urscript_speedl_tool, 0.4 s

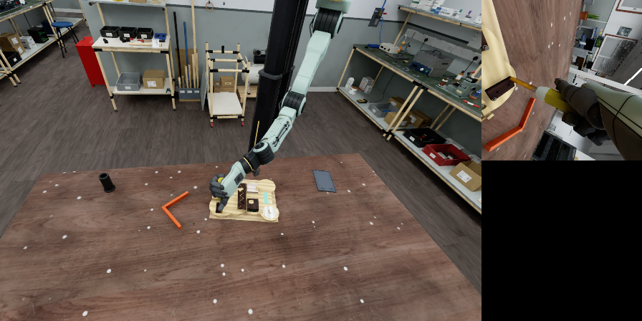R -75 670 547, -91 40 13, -11 8 -99, 0, tips 80 114 95, 28 40 84, 6 38 69, -16 37 60. Base. Camera 1592, 6 68 73, 100 -9 0

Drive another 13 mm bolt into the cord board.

speedl(in_tool([0.001, 0.000, 0.002, 0.00, 0.00, 0.00]), a=5)
rq_move(255)
set_thumb([0.000, 0.000, 0.000])
set_index([0.000, 0.000, 0.000])
set_middle([0.000, 0.000, 0.000])
set_ring([0.000, 0.000, 0.000])
set_base([0.000, 0.000, 0.000])
